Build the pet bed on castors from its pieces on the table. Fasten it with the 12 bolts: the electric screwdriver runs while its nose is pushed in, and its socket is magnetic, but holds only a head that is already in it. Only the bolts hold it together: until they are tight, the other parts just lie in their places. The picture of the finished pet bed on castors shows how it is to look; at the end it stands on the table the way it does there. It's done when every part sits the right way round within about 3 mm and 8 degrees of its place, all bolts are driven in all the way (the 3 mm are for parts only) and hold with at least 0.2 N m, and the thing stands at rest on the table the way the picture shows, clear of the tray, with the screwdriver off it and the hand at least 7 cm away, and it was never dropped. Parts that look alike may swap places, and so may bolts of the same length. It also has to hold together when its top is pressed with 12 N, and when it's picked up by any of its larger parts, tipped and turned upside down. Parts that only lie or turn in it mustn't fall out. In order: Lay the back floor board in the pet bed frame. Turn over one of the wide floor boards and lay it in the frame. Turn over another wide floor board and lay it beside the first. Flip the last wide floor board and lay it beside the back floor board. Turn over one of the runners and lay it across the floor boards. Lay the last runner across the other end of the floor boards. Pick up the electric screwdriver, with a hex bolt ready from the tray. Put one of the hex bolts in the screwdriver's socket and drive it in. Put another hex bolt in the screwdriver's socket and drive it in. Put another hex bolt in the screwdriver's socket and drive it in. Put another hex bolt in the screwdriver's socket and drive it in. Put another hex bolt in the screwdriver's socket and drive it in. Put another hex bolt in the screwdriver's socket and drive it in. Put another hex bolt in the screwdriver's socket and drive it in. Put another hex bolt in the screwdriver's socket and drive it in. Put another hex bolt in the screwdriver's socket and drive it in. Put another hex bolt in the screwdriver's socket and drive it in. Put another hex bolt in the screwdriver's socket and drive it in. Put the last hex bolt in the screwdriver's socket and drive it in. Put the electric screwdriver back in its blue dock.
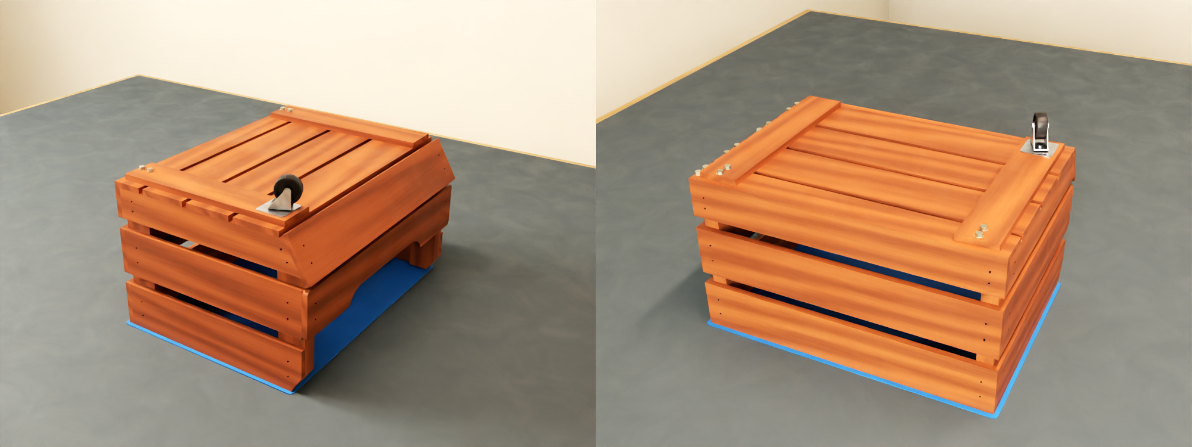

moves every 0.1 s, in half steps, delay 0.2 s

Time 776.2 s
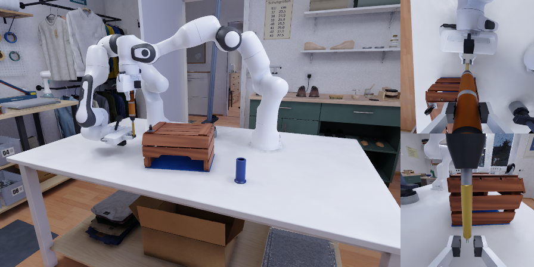C517 R412592545597504477477500403018e379478594 L412543545497600500517501599031e532474557

R472496508 L522452495
R457494513 L543440487
R441494522500502502496 L563432480
R426494537502506508500 L577432477
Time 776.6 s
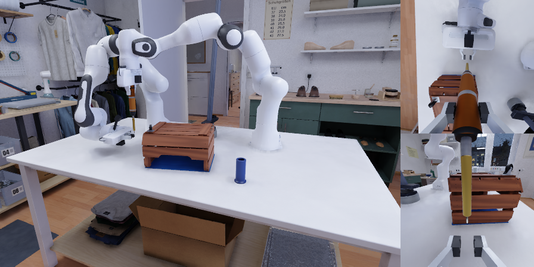C517 R408592546597504477477500403018e378478596 L415535545497600500517501599031e537470558

R421494551505512514500 L583440477
R424498563505516518496 L585442477
R428504570507520522500 L587446475
R428506574510522525500 L589452475
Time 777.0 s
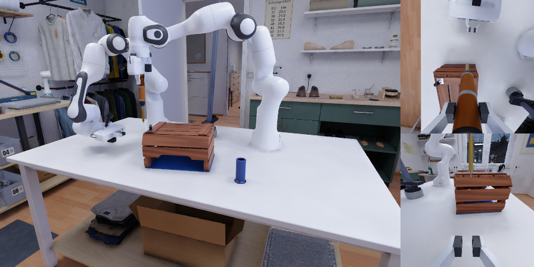C517 R392591555595511471471500404010e377474603 L431522540496600500517501599031e554459559

R428506574512524527500 L591458474
R426508573514526527500 L593466472
R424510569516526529500 L594472468
R420512567518528529500 L596480464
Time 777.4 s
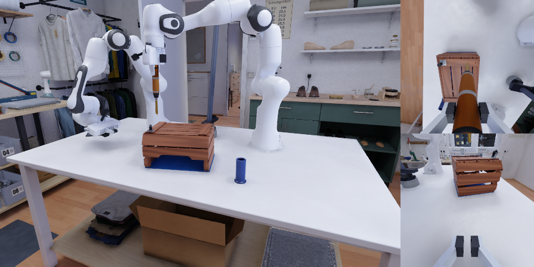C517 R377592570585530457455500411010e380467613 L450512535497600500517501599031e571452563

R418512565522530529500 L596486462
R416512563524530531500 L596494460
R418514561526530530500 L596502458e573500514
R416516563530534530500 L594508456
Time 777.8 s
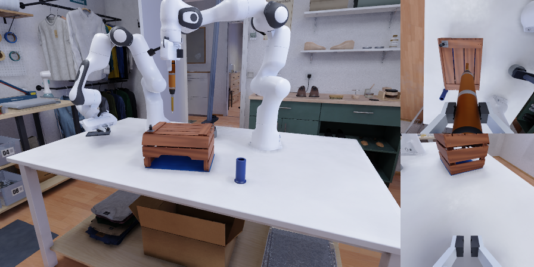C517 R359594585566553446437501423010e385462621 L471509528497600500517501599031e588450567

R418516565534536530500 L592514456
R422516569538538528500 L590520457
R428518572540540526500 L587526455
R437520578544540525500 L582530457
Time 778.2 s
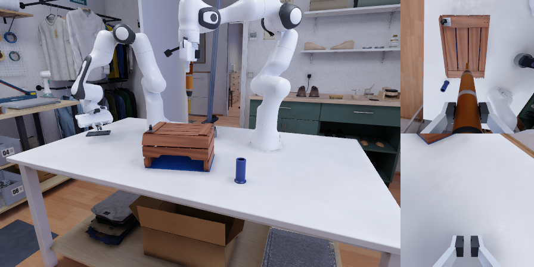C517 R342597599539576447419500441010e388459625 L491512518497600500517501599031e602452571

R445520581545540523500 L570530462
R457522585547540519500 L546528473
R467524588549540513500 L527522484
R477526586549538511500
